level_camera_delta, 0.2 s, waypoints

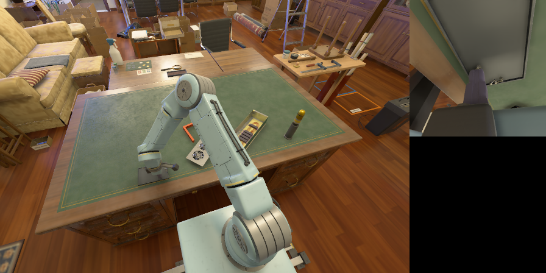R -222 745 381, 1 100 0, -17 0 99, 0. Base. Camera 1524, 0 76 65, 100 0 0

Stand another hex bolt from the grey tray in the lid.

R494495499500500500515 B500500500
